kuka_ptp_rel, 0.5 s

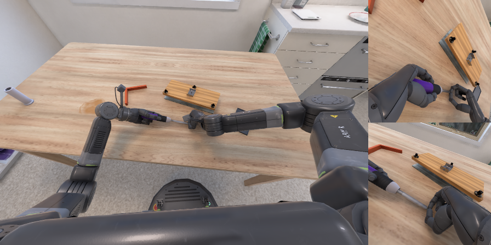R joints 78 38 -109 116 18 -58 117, 450 -52 -3, 4 38 -93, 100 -8 2, 0, tips 17 39 106, 19 52 108, 6 44 66, -10 42 58, -22 41 53. L joints 22 24 -12 101 65 -81 76, 465 99 49, -18 -94 -28, -65 -10 75, 23, tips 15 -26 124, 23 -64 125, 7 -65 125, -11 -43 56, -22 -42 51. Torso joints 246. Base. Head -3 53. Camera 106 -4 561, 53 -4 -84, -6 -100 1

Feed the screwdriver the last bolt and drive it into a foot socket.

R: PTP_REL {A1 0.01, A2 -0.17, A3 0.08, A4 -0.06, A5 0.08, A6 -0.12, A7 -0.02}
L: PTP_REL {A1 3.85, A2 -0.58, A3 -1.38, A4 -2.82, A5 0.39, A6 -7.76, A7 12.30}
L: GRIP(8.1)
